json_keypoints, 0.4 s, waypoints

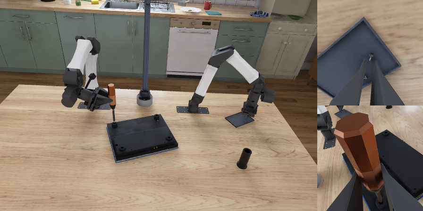R 274 -151 210, 8 92 -37, 100 -9 0, 31. L 121 612 28, 0 0 -100, 36 93 0, 13. Camera 1206 47 850, -81 3 -58, 0 100 5
{"right": {"points": [263.6, -261.8, 254.6, 248.2, -148.5, 210.0, 299.4, -153.1, 210.1]}, "left": {"points": [121.3, 611.8, 148.1, 126.8, 627.4, 28.1, 114.8, 596.7, 28.1]}}

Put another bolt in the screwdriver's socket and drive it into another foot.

{"right": {"points": [263.8, -261.8, 245.0, 253.5, -149.0, 200.4, 294.8, -152.7, 200.5]}, "left": {"points": [121.8, 612.5, 148.2, 126.8, 627.6, 28.1, 115.2, 596.7, 28.3]}}
